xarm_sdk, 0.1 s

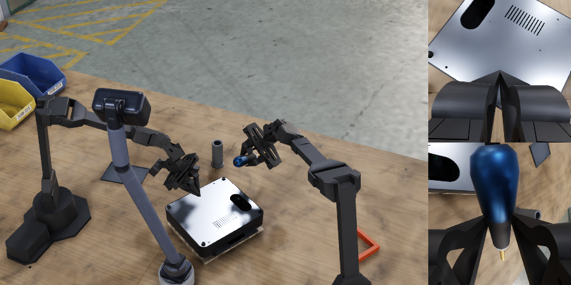R 402 -44 159, 2 56 -83, 38 76 52, 29. L 246 55 108, 1 -50 -87, -100 0 -1, 0. Camera -810 -521 1282, 70 34 -63, 42 -91 -2
right.set_servo_cartesian([401.8, -44.1, 159.1, 147.8, -11.1, 160.6])
right.set_gripper_position(377)
left.set_servo_cartesian([246.3, 55.1, 108.0, -179.5, -30.0, -90.3])
left.set_gripper_position(0)

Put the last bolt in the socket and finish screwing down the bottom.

right.set_servo_cartesian([387.5, -23.5, 190.1, 145.2, -25.9, 150.3])
right.set_gripper_position(312)
left.set_servo_cartesian([246.4, 55.1, 107.9, -179.6, -30.1, -90.2])
